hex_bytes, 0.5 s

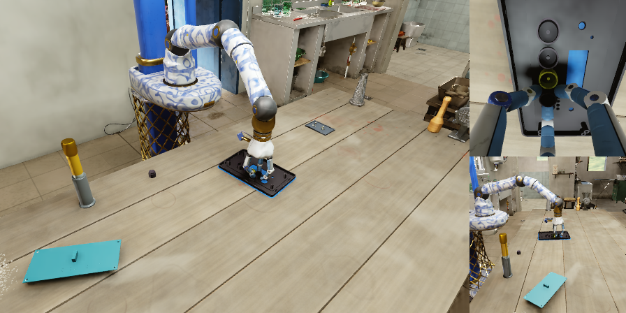R 109 656 848, 0 100 0, 95 0 32, 22, tips 0 -18 147, 16 10 146, -17 10 147. Base. Camera 679, 2 57 82, 100 -4 0

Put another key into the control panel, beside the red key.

800800800800800800BED80079A7F88418288017B582F7F8800800800
